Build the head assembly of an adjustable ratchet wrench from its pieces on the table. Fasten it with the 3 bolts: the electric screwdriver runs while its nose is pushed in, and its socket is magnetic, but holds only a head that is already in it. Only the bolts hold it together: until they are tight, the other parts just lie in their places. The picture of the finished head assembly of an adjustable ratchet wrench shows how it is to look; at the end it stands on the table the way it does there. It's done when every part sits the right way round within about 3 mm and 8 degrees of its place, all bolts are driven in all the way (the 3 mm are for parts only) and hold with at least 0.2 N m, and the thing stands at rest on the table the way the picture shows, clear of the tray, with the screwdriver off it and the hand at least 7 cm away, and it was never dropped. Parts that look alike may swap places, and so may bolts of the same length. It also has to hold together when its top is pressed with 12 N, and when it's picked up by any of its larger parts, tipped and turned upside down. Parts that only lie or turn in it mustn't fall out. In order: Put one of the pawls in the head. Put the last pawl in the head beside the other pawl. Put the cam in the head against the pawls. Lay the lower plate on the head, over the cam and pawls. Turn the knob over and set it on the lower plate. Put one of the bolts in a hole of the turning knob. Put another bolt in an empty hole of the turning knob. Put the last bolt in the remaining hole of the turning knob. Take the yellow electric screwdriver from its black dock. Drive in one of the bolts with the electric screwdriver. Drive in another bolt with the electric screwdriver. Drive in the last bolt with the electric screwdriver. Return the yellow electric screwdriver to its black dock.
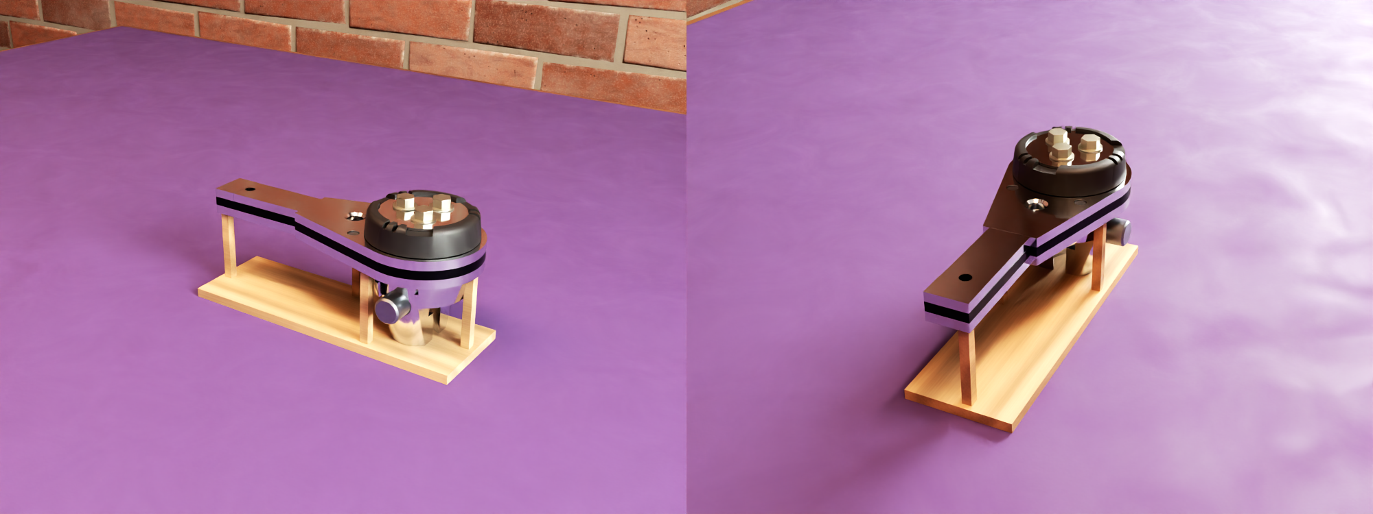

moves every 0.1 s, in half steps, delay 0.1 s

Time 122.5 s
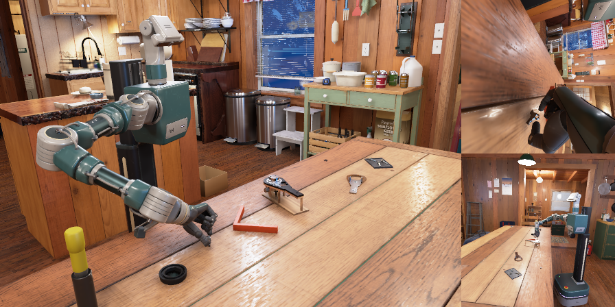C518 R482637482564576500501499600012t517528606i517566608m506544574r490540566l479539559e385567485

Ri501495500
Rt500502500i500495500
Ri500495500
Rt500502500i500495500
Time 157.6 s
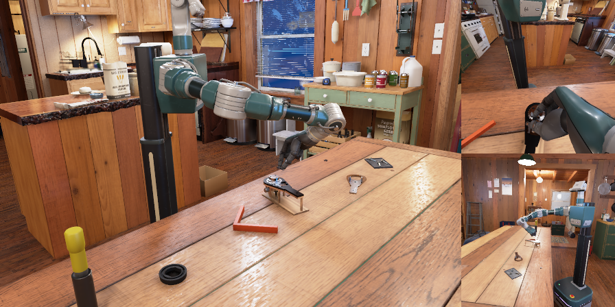C518 R540606547450583476466507594002t514534624i517558626m506545563r490543556l478542551e500545520

Re507474510
Re507476513
Re507476513
Re508476514
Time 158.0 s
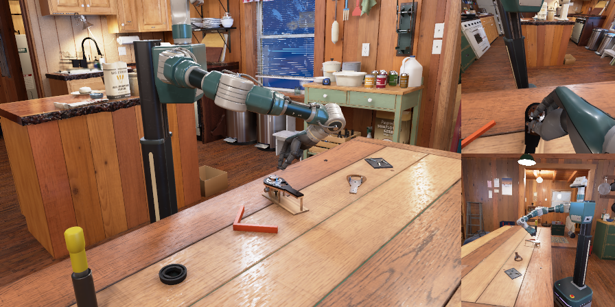C518 R540607547450583476466507594002t514534624i517558626m506545563r490543556l478542551e501540522

Re508478514
Re508480514
Re508482514
Re507482513
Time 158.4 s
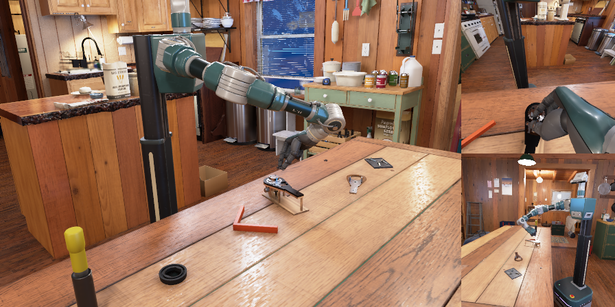C518 R540607547450583476466507594002t514535624i517558626m506545563r490543556l478542551e503535525

Re507484513
Re507484513
hold
Re505488511
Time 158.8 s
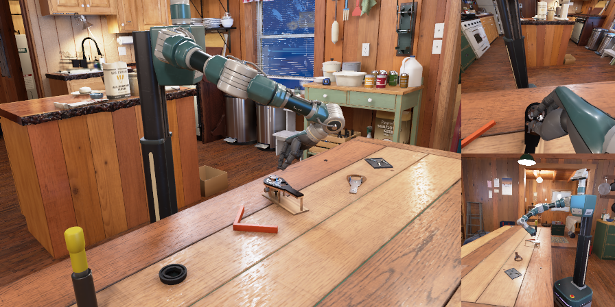C518 R540607547450583476466507594002t514535624i517558626m506545563r490543556l478542551e504532527

R499496501
Re505488514
hold
R497496503
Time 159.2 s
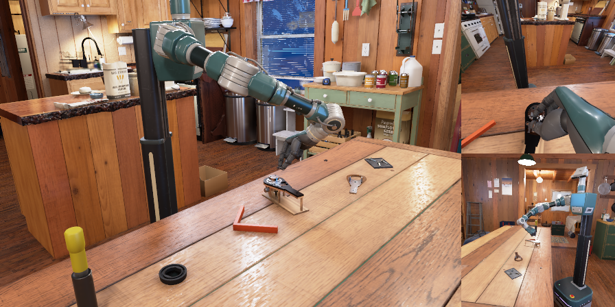C518 R540606547450583476466507594002t514535624i517558626m506545563r490543556l478542551e504529528

hold
hold
hold
hold
hold
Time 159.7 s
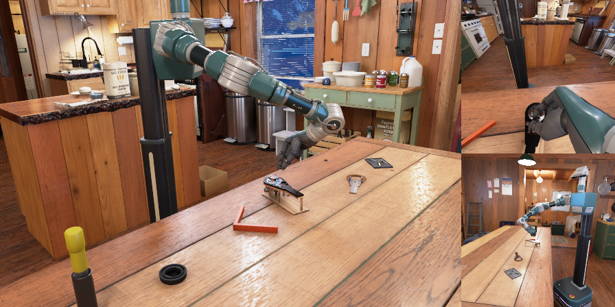C518 R540606547450583476466507594002t514535624i517558626m506545563r490543556l478542551e504529528

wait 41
R499500501
R499504501499500501500
R498512504
R500522506498502504500
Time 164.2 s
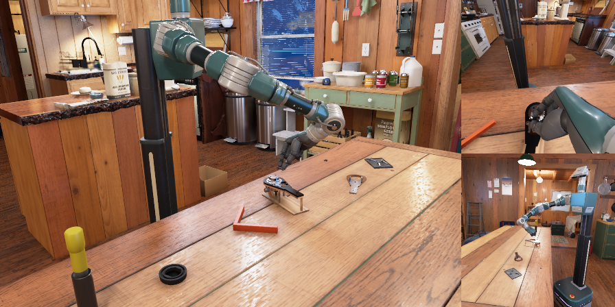C518 R540608547450583475466507594002t514535624i517558626m506545563r490543556l478542551e505530529

R501528507496502507500
R503532509496502507500
R503530506496500507500
R501526504497500506500
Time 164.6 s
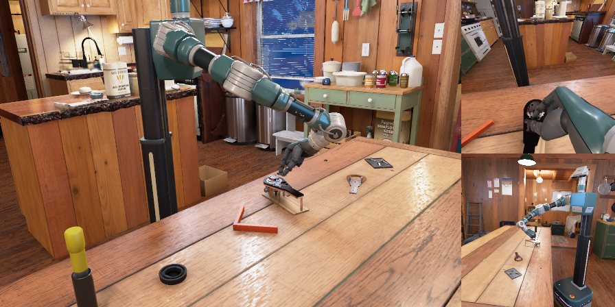C518 R540614548445579474467508594002t514535624i517558626m506545563r490543556l478542551e509536536

R500518503497500503500
hold
R497500503
hold
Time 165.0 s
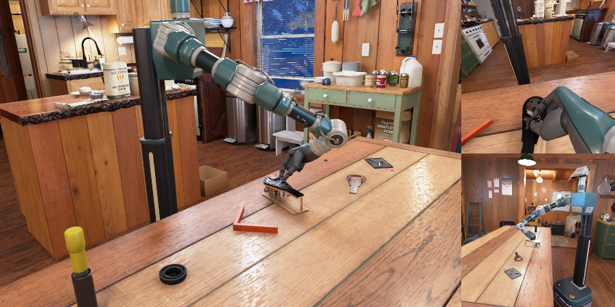C518 R541617548444578473466508594002t514535624i517558626m506545563r490543556l478542551e510538540

hold
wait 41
R499500501
R499504501
R499508501
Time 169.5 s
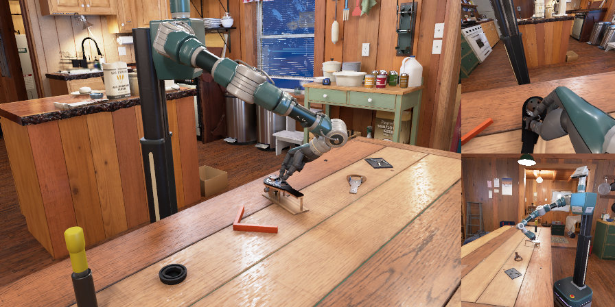C518 R541617548444578473467508594002t514535624i517558626m506545563r490543556l478542551e510538540

R498512504
R498512504
R501508504
R501504504
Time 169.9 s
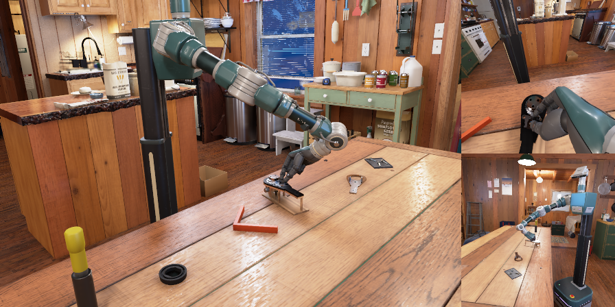C518 R541620548444578473467508594002t514535624i517558626m506545563r490543556l478542551e512540544

R503502506
R503500506
R506498506
R501498504503500494500t501509497
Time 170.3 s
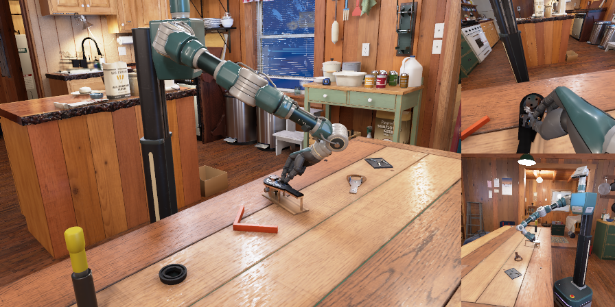C518 R542620549444578473466508594000t515541623i518551624m506545563r490543556l478542551e513541546

R496498501507500487500
R494496500497500503500
hold
Ri501491497
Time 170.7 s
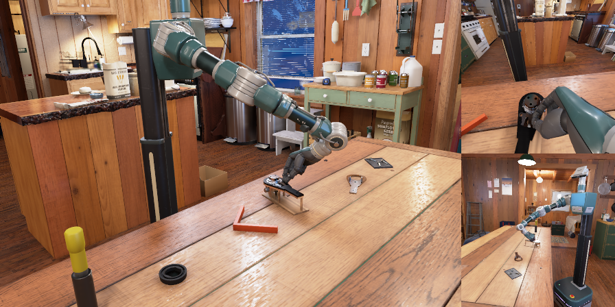C518 R542620548444579473467508594000t515541623i518551624m506545563r490543556l478542551e513541546

hold
Ri501491496
Rt501510497i501490496
hold
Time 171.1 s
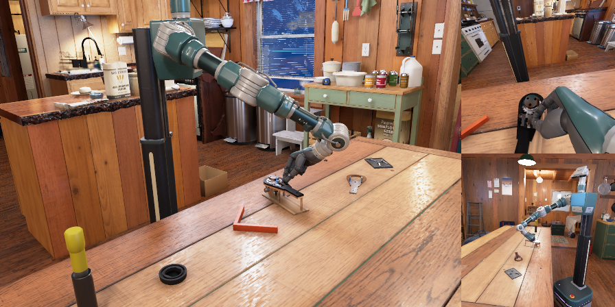C518 R543620549444578473466508594000t515541623i517551624m506545563r490543556l478542551e513541546

Rt502510496
Rt502511496
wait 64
R497494503
R498488504501500499500
R500482503504500493500t502508497i502492497m500500501r500500501l500500501
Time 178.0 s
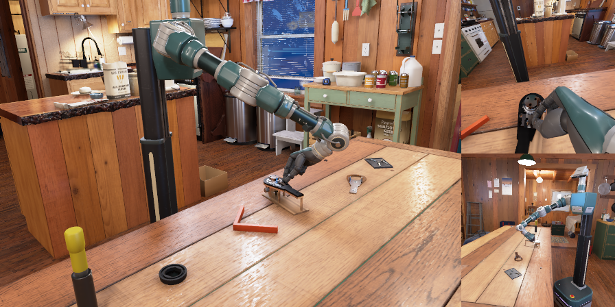C518 R543620549444578473466508594000t514541623i517551624m506545563r490543556l478542551e512540545

R503478503509500483500t501499499i500502499m500498504r500499502l501499504
R506480500513500476500t501490501i499511501m500497507r500499505l501498506
R508484500516502471500t500487501i497514501m500499510r500498508l501498506
R508490500515502472500i498511501
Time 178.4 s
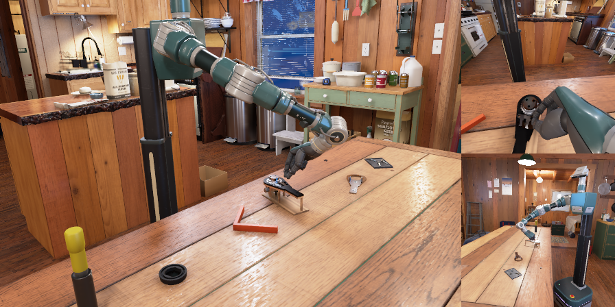C518 R545616549455587479467506594000t515536623i517557625m507542568r490542560l479540556e506535533

R506492500510500479500r500499504l500499503
R503496503506500489500
Rr500500501
R498498504501500499500
